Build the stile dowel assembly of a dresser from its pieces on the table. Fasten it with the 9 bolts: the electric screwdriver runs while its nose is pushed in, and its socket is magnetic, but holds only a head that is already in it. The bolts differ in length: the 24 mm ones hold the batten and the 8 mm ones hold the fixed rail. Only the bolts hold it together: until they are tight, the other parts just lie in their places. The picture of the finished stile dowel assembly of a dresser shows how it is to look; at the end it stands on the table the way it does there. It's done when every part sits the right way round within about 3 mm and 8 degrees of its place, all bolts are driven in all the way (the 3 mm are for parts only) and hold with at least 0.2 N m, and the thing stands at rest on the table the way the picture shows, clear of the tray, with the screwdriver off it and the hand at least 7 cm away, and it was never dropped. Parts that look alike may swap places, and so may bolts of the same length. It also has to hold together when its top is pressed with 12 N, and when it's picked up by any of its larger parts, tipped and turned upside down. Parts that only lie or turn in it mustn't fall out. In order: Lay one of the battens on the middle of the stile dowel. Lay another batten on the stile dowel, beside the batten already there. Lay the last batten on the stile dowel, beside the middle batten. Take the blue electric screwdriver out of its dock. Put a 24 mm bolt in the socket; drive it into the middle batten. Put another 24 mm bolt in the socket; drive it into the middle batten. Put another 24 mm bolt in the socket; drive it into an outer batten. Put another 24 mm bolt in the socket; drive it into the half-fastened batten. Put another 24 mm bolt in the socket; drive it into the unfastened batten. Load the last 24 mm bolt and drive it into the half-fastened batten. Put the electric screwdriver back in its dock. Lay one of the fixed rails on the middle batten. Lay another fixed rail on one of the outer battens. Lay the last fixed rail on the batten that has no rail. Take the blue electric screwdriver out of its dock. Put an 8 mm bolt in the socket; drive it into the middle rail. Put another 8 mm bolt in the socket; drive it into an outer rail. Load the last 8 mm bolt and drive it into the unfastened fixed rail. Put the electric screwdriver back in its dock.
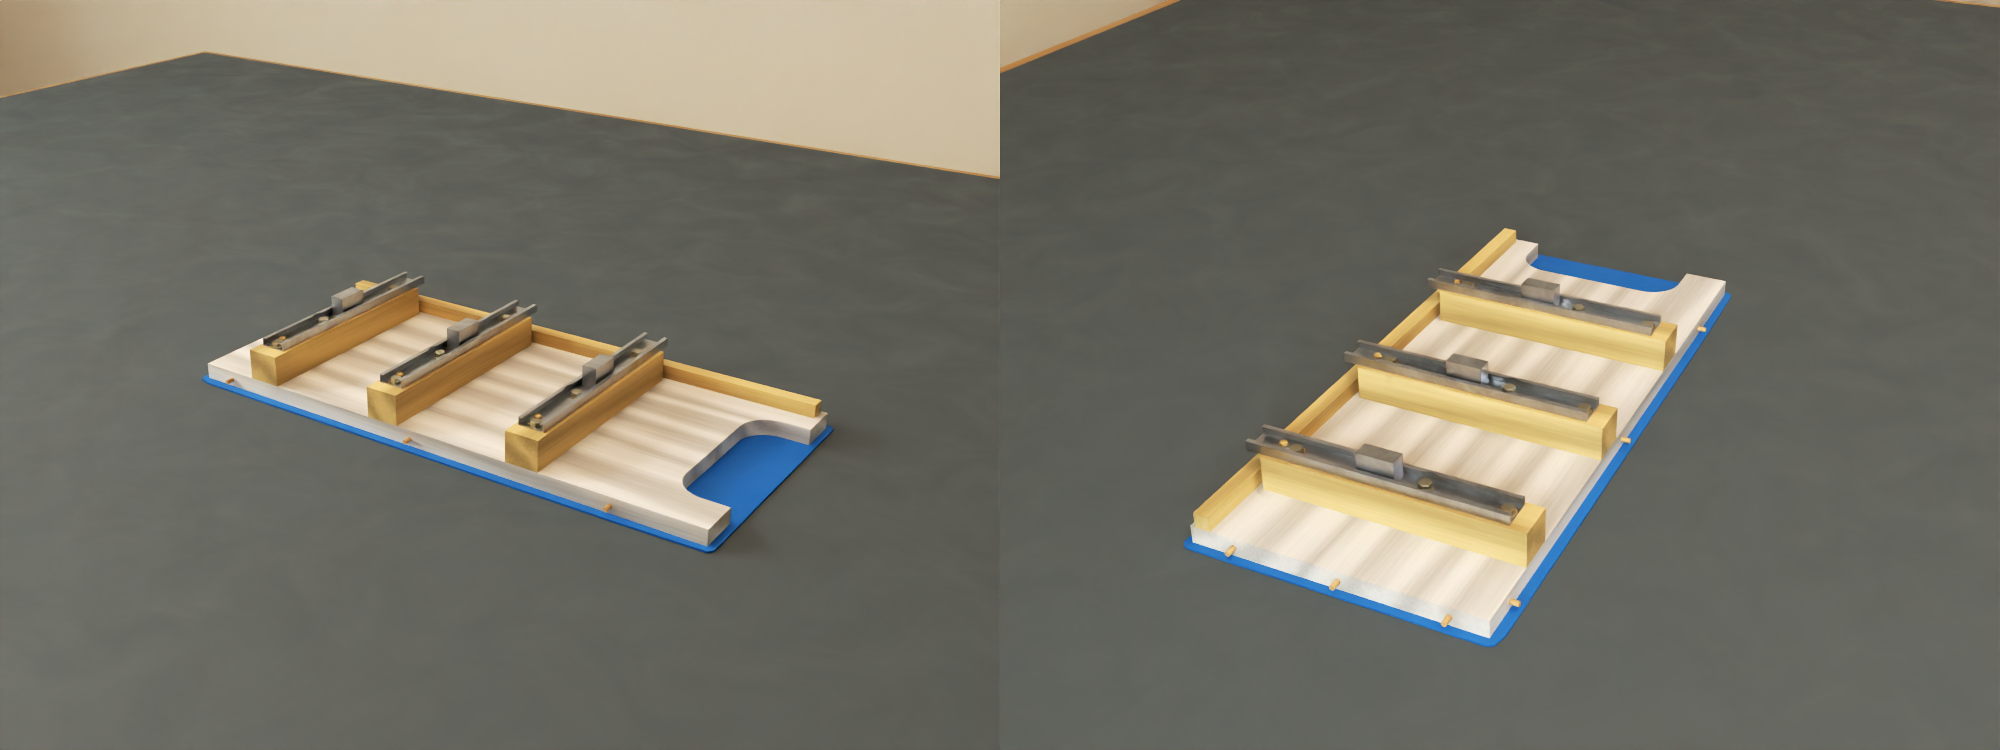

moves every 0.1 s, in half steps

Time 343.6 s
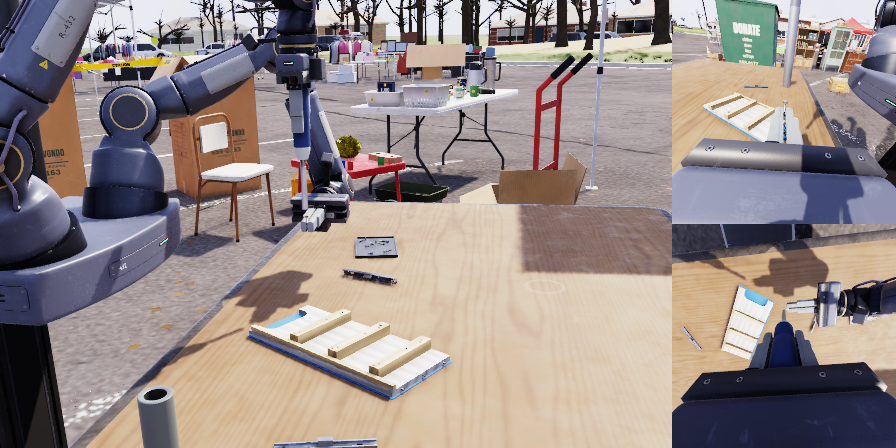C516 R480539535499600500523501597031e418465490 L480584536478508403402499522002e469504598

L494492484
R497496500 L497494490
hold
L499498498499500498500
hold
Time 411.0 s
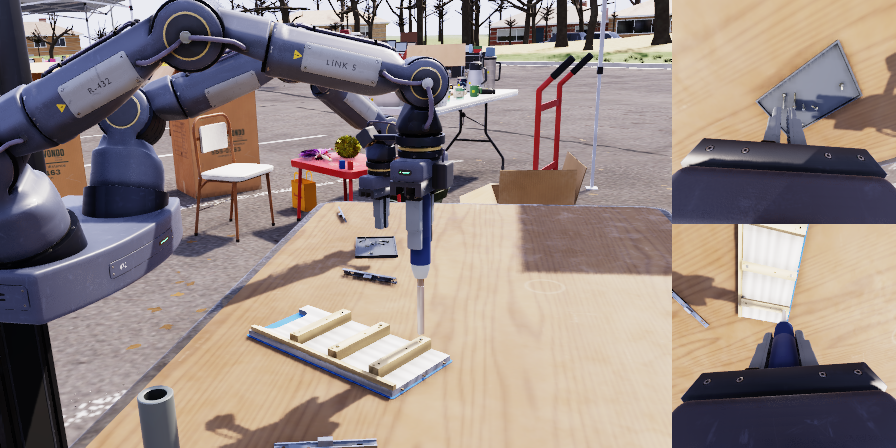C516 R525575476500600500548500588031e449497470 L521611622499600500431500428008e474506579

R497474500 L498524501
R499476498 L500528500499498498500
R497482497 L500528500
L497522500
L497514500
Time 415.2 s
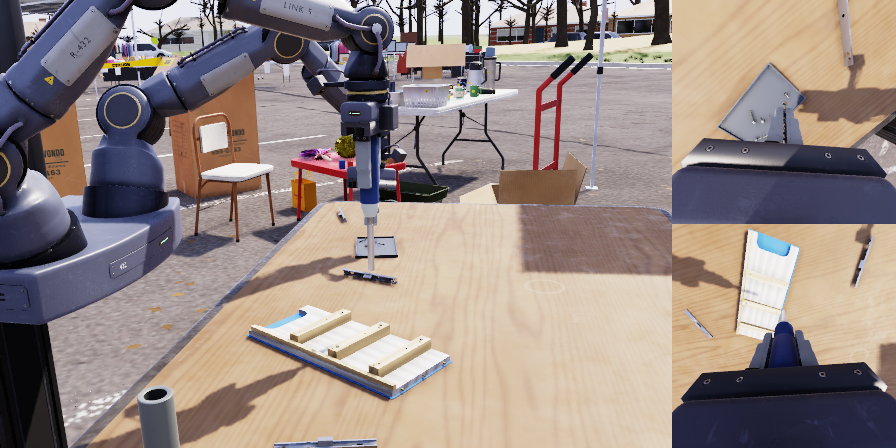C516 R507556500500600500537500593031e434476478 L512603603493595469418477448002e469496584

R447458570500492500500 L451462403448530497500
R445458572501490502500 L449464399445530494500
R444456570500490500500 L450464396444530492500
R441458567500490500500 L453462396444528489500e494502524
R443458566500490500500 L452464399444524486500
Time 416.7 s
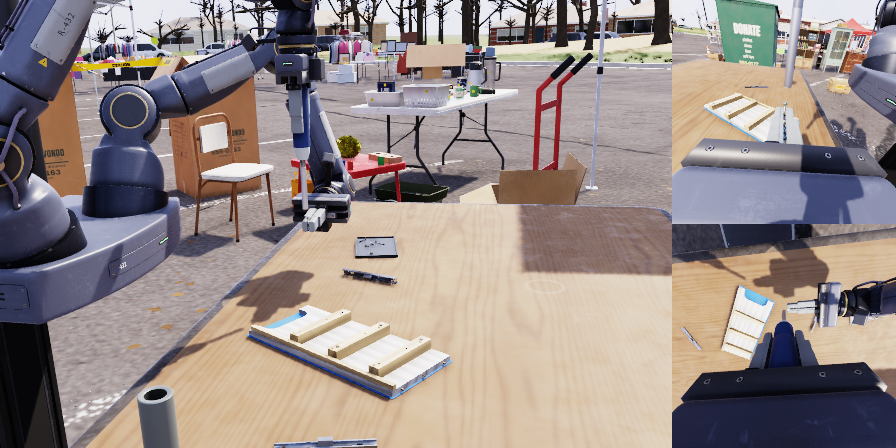C516 R480539535500600500523500597031e418464490 L481584536478508403402499522002e469505598

L491490486
L495494494
hold
hold
hold
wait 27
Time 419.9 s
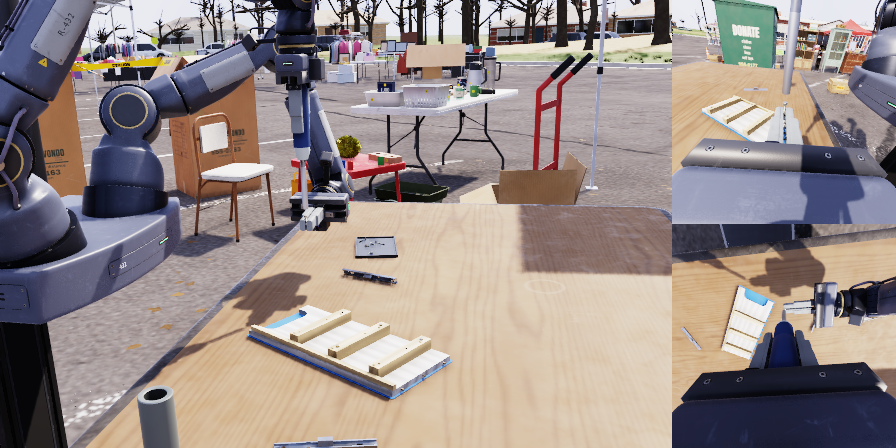C516 R480539535500600500523500597031e418465490 L480583535478508403403499522002e469504597

R496502498500516500500
R496508498500540500500
R496510498500562500500
R497510500502572499500
R497508500502568499500
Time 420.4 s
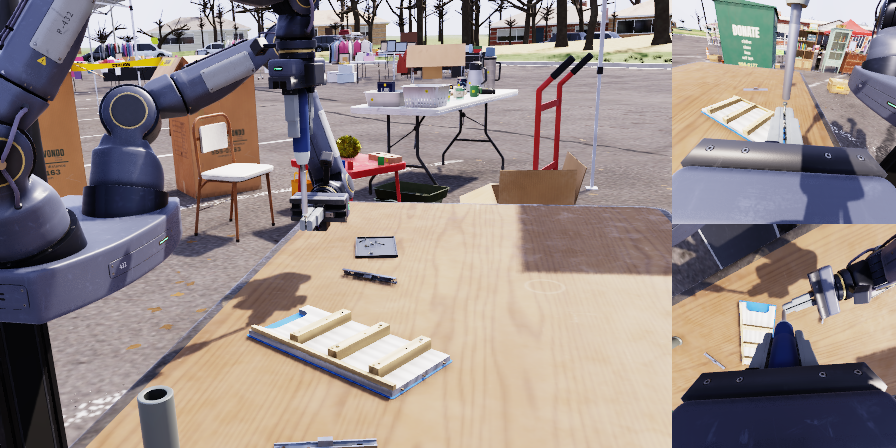C516 R480542535500600500557500582031e416464492 L480583535478508403403499522002e469504597

R496504498500558500500
R497500497500536500500
R497500497500516500500
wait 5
L497496500499500498500
hold
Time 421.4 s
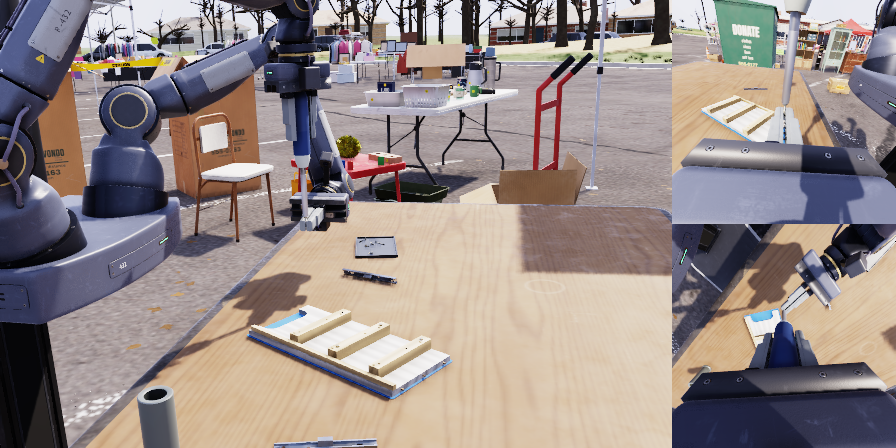C516 R480543536500600500578500562031e415464494 L480583534478508403403499522002e469504597

R497498497500492500500
R497498497499468498500
R497498497499446498500
R497500497497438500500
R499500498500438500500
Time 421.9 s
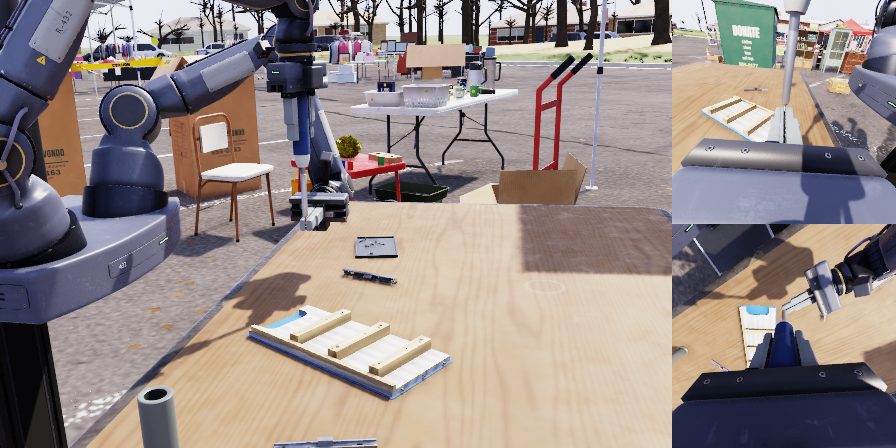C516 R480543535500600500555500583031e417464492 L480583535478508403403500522001e469504597

R499500498500438500500
R497500500499438498500
R494500499499436498500
R495500497500436500500
R496500495500436500500
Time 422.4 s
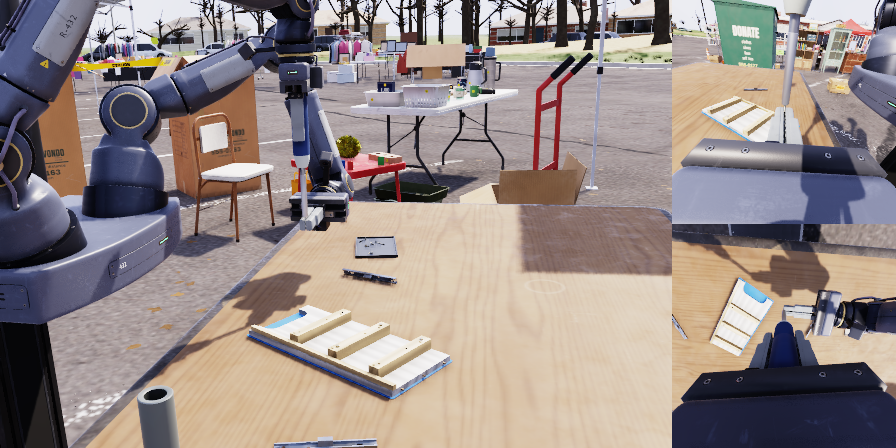C516 R480543535500600500501500600031e419465489 L480583535478508403403500522001e469504597

R497496497500438500500 L499498498
R497498500500438500500
R497498500500456500500
R497498500500502500500
R497498500501544502500
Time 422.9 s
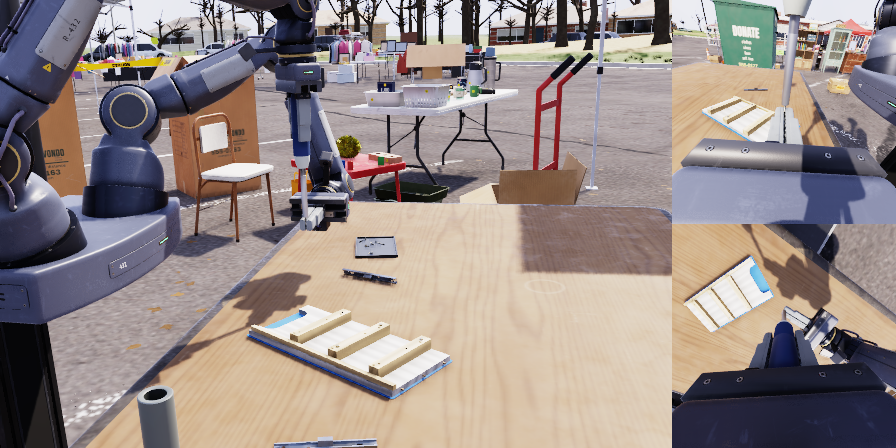C516 R480543535500600500465500594031e421466486 L480583535478508403403500522001e469504597

R497498500500562500500
R497498500500564500500
R499498498500562500500
R497496497500562500500
R497496497500562500500
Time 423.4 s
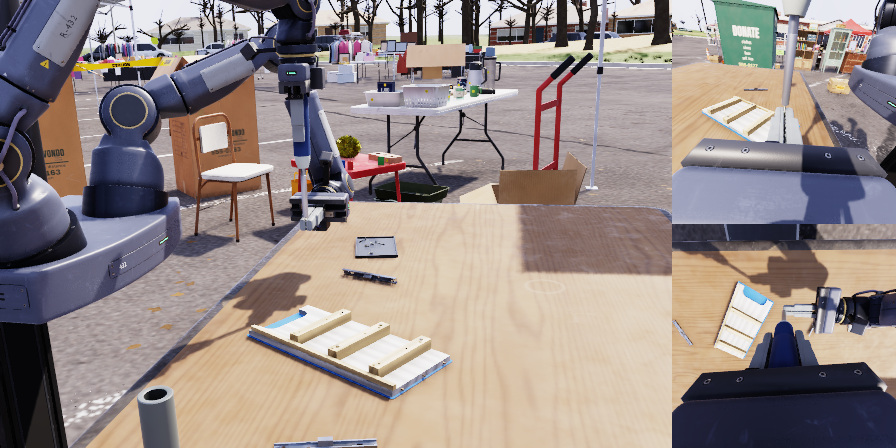C516 R480543535500600500520501598031e419465490 L480583535478508403403500522001e469504597

R497498497502564499500
R497498497500562500500
R496498498500564500500
R496498498500564500500
R496498498499552498500
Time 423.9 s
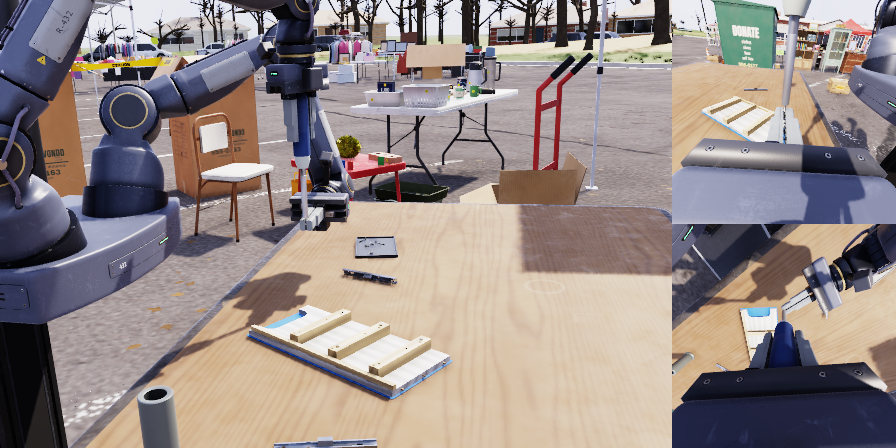C516 R480543535500600500569500572031e416464493 L480583535478508403403500522002e469504597

R497498500500524500500
R497498500500498500500
hold
hold
hold
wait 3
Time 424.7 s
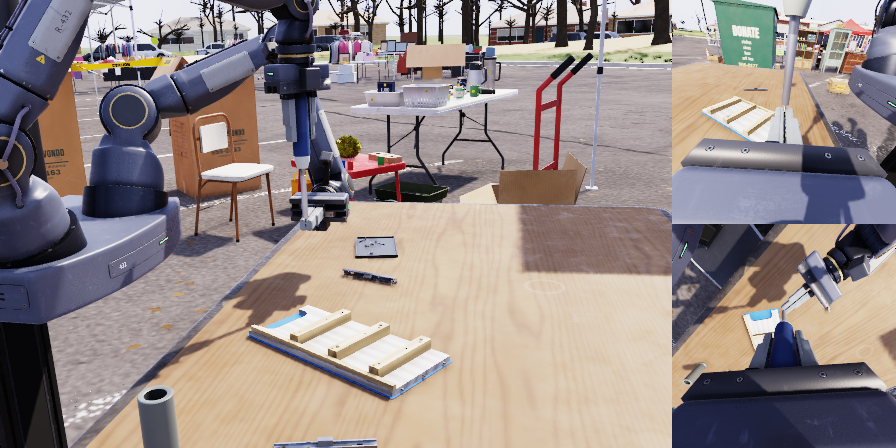C516 R480543536501600500575500566031e416464494 L480583535478508403403500522001e469504597

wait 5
L499498498500500500514
L499498498500500500511
hold
hold
hold
hold
L497500500
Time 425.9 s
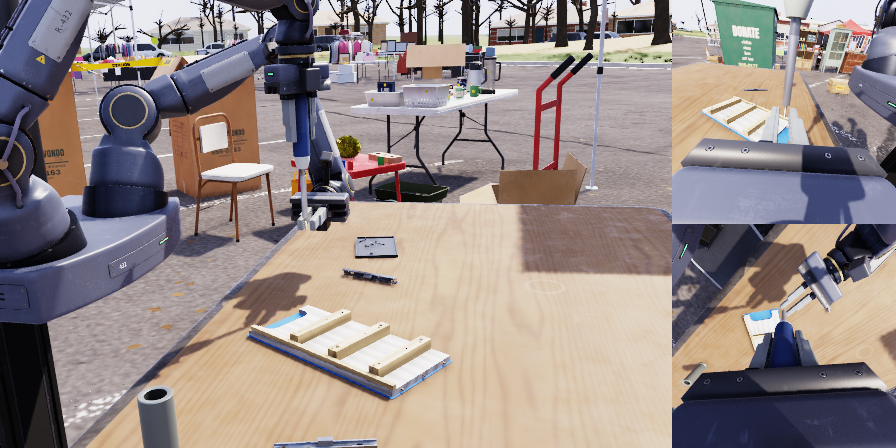C516 R480543536500600500575500566031e416464494 L480582535478508403403500522012e469504597

L497500505
R497496497 L500500516502500499500
R497494497 L505502527503500495500
R499492490 L511502538507502486497
R505494478500498500500 L517502546511504475507
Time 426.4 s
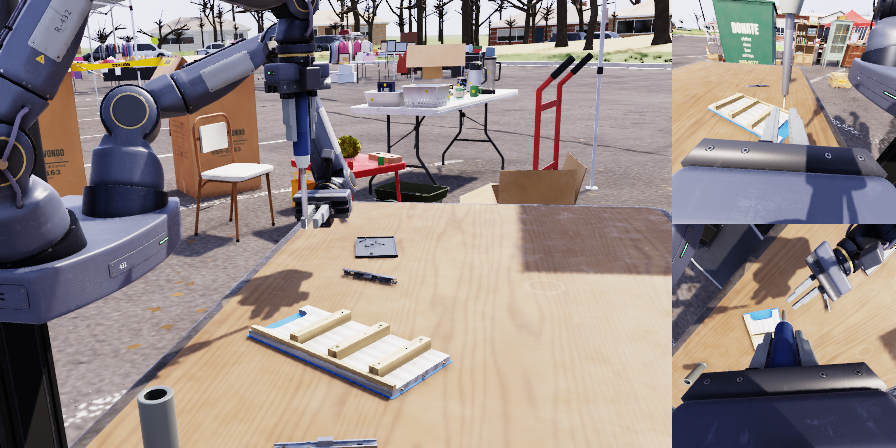C516 R480543535500600500575500566031e416464494 L482583541477512403403505523012e468503599

R512498459500496500500 L525502555516508460500
R521508438500494500500 L531504562523510447500
R528514422500492500500 L535504567528514440500
R529518413500490500500 L534504568528520440500
R531520409500490500500 L535506570529524442500
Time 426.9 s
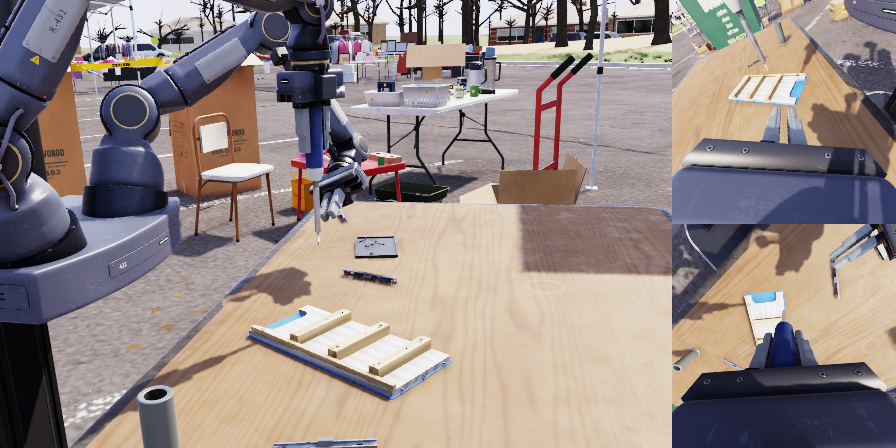C516 R486546519500600500571500570031e418464486 L490584556479539411416539537009e462494601

R531522409500490500500 L536508574531528443500
R534522407500490500500 L536512577531532443500
R531522409499488498500 L533516574530534446500
R532522408499488498500 L532518572531536450500
R532520408500490500500 L533518574531540453500
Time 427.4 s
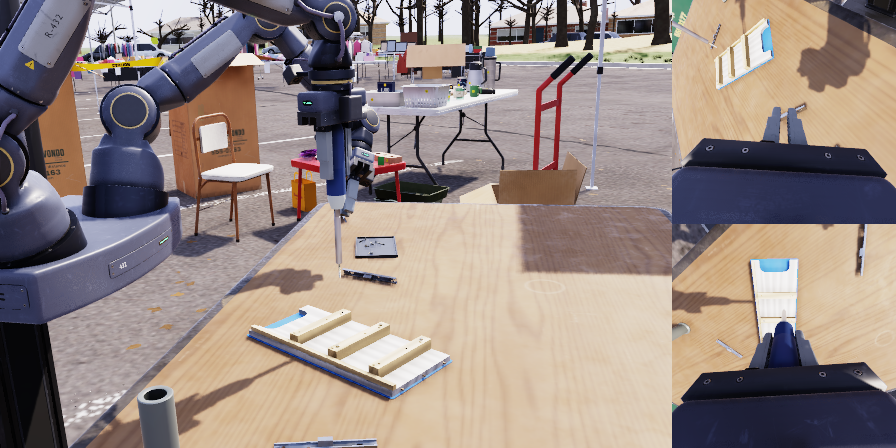C516 R496553494500600500563500578031e424466475 L500589578484573434461557572009e459488601

R534520409500490500500 L533518574532544455500
R534522407500490500500 L536518574535548458500e503498485
R531524406500490500500 L535520573536548462500
R531524403500490500500 L535526573534550466500
R529522410499490498500 L536530574535552471500
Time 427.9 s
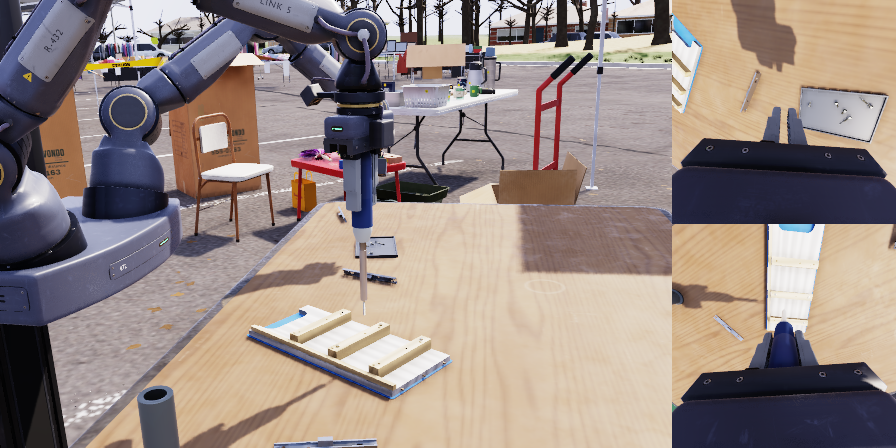C516 R505560470499600500556500583031e431473465 L510595597491593464516537592009e459488599

R526526419499490498500 L537534576538554474500
R521530435500492500500 L537534573538552476500
R513530456 L534536568534550482500
R505526478500498500500 L527534558530542486500
R499518490 L516534541522530492500
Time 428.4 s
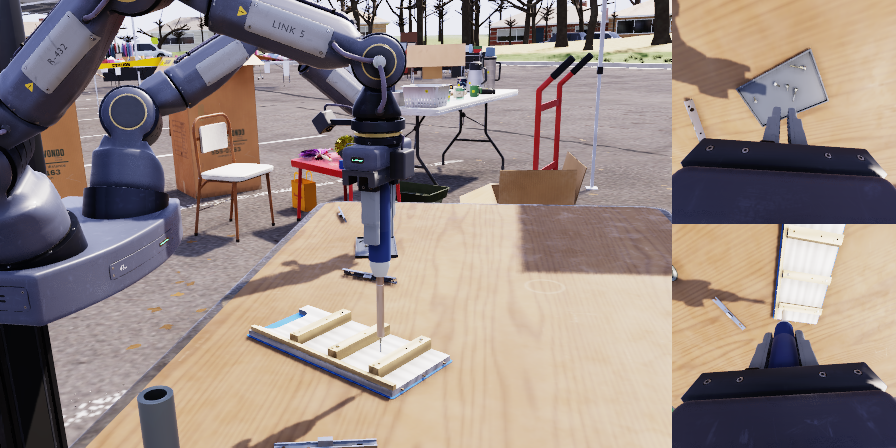C516 R509568457499600500551500586031e436479458 L519604615498600495558505581009e464494597

R499510496 L508532525515518496500
R499504498 L505526512
L500516503
L499504498
R496496498
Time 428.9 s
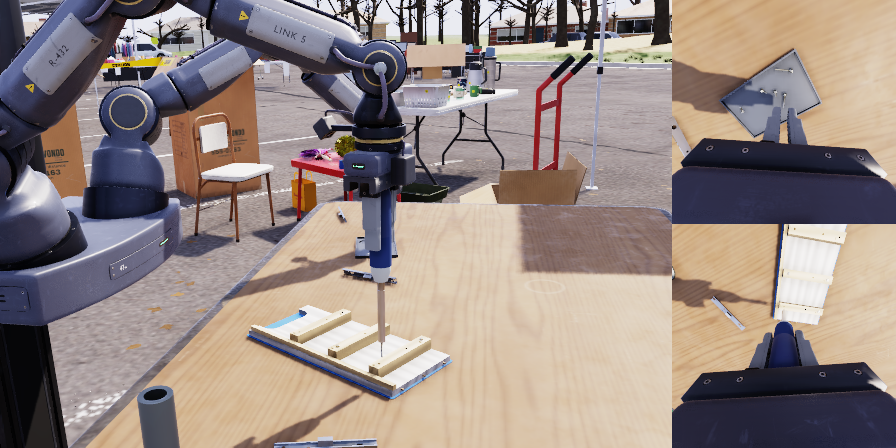C516 R509569457499600500551500586031e437480458 L521609617499600500562501578009e466498597

hold
hold
L497498500
hold
hold
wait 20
